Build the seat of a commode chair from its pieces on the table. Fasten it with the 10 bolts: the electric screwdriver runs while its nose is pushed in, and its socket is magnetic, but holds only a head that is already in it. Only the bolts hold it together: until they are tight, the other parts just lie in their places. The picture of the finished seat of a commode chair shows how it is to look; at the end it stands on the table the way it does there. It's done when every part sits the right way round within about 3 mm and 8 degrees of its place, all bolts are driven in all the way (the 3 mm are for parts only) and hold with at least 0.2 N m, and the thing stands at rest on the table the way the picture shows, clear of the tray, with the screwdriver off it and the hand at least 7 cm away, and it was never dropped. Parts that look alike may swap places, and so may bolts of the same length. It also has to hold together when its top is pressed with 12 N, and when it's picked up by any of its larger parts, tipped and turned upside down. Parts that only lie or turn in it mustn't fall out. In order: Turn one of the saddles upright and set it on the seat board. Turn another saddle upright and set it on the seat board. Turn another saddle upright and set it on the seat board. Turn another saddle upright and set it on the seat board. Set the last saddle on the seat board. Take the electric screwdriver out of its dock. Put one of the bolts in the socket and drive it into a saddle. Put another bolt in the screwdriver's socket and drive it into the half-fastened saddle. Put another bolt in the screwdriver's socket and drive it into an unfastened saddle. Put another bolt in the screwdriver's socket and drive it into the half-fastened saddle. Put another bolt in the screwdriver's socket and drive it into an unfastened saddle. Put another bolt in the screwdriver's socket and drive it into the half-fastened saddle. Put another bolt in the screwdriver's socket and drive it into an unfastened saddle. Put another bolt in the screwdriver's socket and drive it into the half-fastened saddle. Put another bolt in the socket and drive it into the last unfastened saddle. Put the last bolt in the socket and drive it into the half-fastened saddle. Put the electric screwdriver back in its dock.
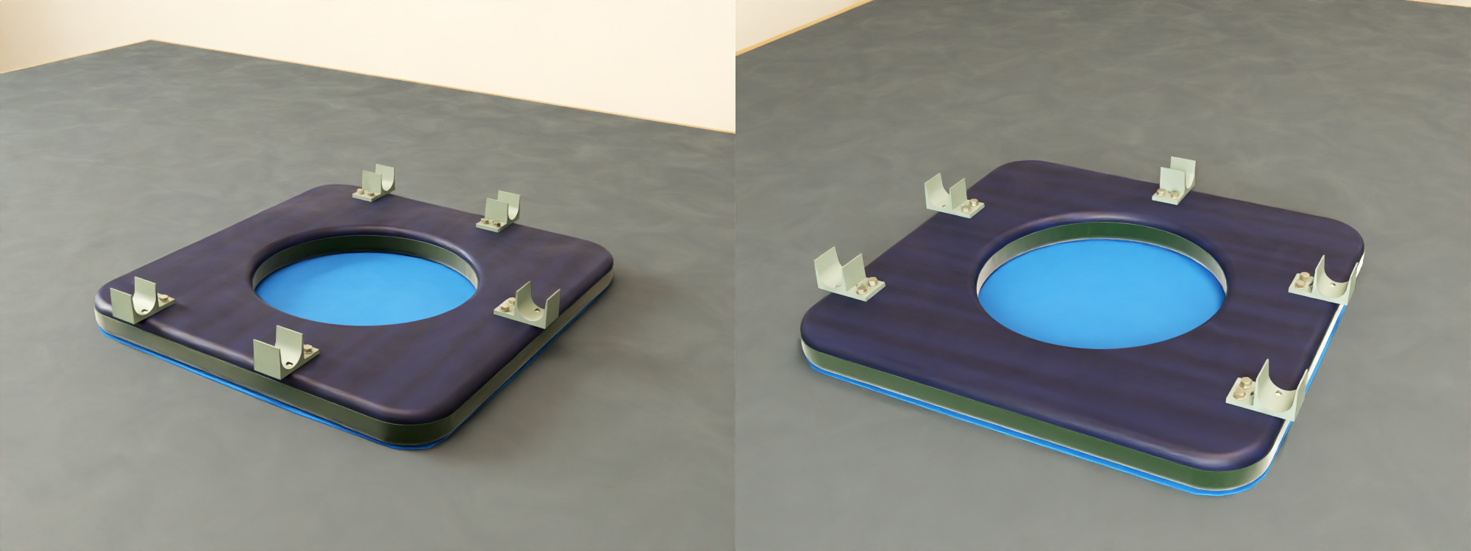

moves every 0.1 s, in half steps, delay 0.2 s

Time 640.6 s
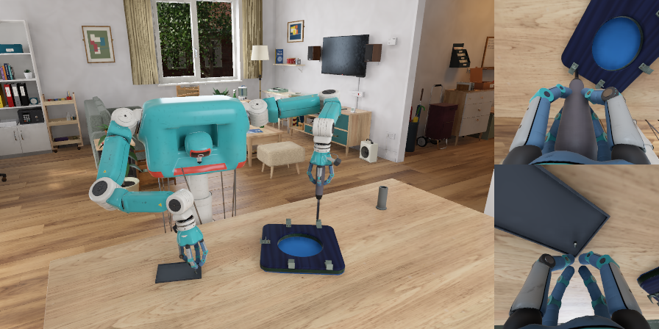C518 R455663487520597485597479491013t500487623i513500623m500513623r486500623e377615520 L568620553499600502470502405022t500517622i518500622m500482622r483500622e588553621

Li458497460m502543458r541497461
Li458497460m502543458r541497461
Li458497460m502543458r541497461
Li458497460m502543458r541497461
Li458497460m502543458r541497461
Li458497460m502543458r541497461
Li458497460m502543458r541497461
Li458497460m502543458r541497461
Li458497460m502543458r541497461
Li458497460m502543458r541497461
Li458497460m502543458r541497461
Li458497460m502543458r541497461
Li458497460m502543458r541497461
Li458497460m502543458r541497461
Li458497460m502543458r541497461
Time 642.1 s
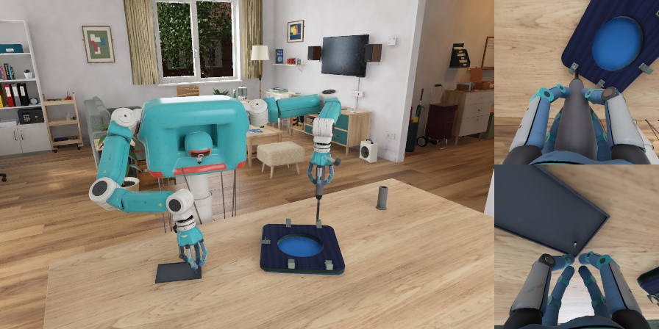C518 R455663487520597485597479491013t500487623i513500623m500513623r486500623e377615520 L568620553499600502470502405022t500517622i518500622m500482622r483500622e588553621

Li458497460m502543458r541497461
Li458497460m502543458r541497461
Li458497460m502543458r541497461
Li458497460m502543458r541497461
Li458497460m502543458r541497461
Li458497460m502543458r541497461
Li458497460m502543458r541497461
Li458497460m502543458r541497461
Li458497460m502543458r541497461
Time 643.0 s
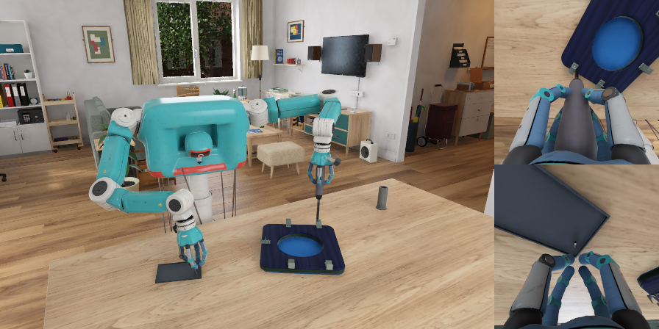C518 R455663487520597485597479491013t500487623i513500623m500513623r486500623e377615520 L568620553499600502470502405022t500517622i518500622m500482622r483500622e588553621

Li458497460m502543458r541497461
Li458497460m502543458r541497461
Li458497460m502543458r541497461
Li458497460m502543458r541497461
Li458497460m502543458r541497461
R500504503494492499500 L500498500i458497460m502543458r541497461
R501516504489482498500 L502502499i458497460m502543458r541497461
R499522506487478500500 L503508498i458497460m502543458r541497461
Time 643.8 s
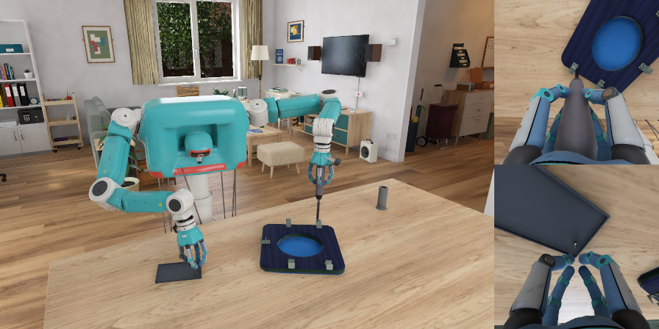C518 R455663487520597485597479491013t500487623i513500623m500513623r486500623e377615520 L568620553499600502470502405022t500517622i518500622m500482622r483500622e588553621

R498522504488482501500 L500508497i458497460m502543458r541497461
R498518504493490500500 L500508500i458497460m502543458r541497461
R498514501 L500506500i458497460m502543458r541497461
R498508501 L500502500i458497460m502543458r541497461
